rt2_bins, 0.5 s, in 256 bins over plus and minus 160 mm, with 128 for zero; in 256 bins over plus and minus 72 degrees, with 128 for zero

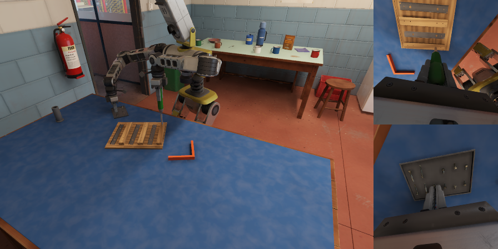R 430 -298 17, 0 0 -100, 29 96 0, 4. L 338 98 218, 1 0 -100, -83 -56 -1, 28. Base. Camera 977 959 734, -59 -60 -55, -71 70 -1

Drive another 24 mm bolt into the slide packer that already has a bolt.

0 126 128 126 128 128 128 239 128 128 128 128 128 128 255 128 128 128
